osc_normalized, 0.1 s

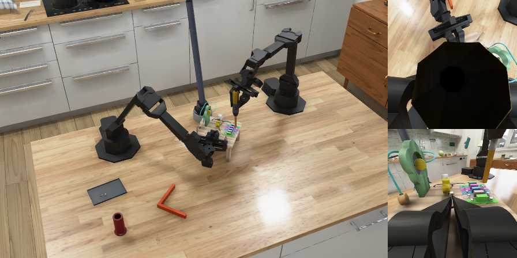R 270 -45 114, -73 65 -19, 66 75 0, 2. L 276 41 246, 14 -43 -89, -94 -33 2, 28. Camera 1589 -671 1310, -73 28 -63, 37 93 -1

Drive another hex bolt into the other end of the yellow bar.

[0.000, 0.000, 0.000, 0.000, 0.000, 0.000, 0.99, 0.000, 0.000, 0.000, 0.000, 0.000, 0.000, 0.32]
